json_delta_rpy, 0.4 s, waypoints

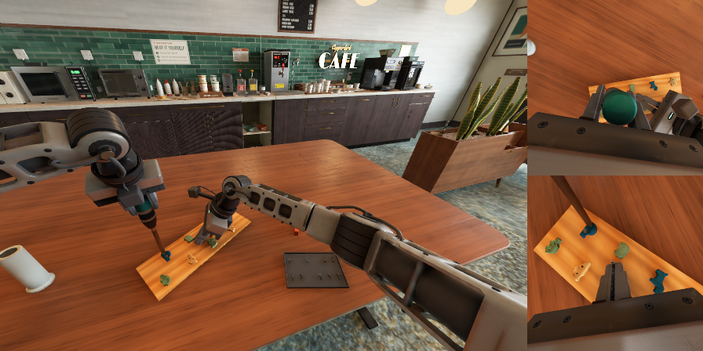R 524 103 23, 1 59 -81, 100 0 1, 3. L 499 195 180, 38 14 -92, 34 -94 0, 33. Base. Head -10 31. Camera 127 -16 454, 85 -15 -51, -18 -98 0

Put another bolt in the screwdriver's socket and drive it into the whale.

{"right": {"position": {"x": -0.6, "y": -3.6, "z": -13.9}, "rotation": {"roll": -1.4, "pitch": 0.6, "yaw": -0.2}, "grip": 0.05}, "left": {"position": {"x": 2.1, "y": 0.5, "z": -6.7}, "rotation": {"roll": 0.0, "pitch": 0.1, "yaw": 0.0}, "grip": 0.20}, "base": {"forward": 0.1, "left": 0.1, "turn_left": 0.0}}
